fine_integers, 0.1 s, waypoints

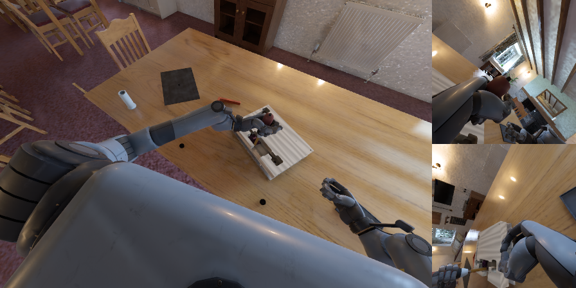R 360 -285 121, 35 94 1, 77 -29 -56, 0, tips 18 39 107, 24 50 109, 6 43 72, -13 41 64. L 432 -84 213, -49 -87 3, -87 49 -2, 0, tips 39 -59 105, 24 -37 71, 6 -35 70, -12 -32 64. Base. Head 21 62. Camera 110 23 647, 44 17 -88, 36 -93 0
36027,-28542,12067,-15840,-4989,-10344,0,1761,3917,10743,2419,5003,10869,560,4346,7238,-1319,4064,6420,43236,-8367,21251,7975,-13976,8497,0,3855,-5865,10489,2402,-3654,7078,560,-3548,6998,-1237,-3164,6445,0,0,0,3657,10858

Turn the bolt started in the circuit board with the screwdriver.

36001,-28549,12072,-15840,-4990,-10350,0,1784,3964,10721,2423,4961,10844,560,4346,7181,-1321,4063,6429,43629,-8765,21334,8598,-13772,9295,0,3738,-6232,10249,2301,-4450,5582,760,-4545,5719,-1138,-4367,5352,-9,3,8,3657,10858
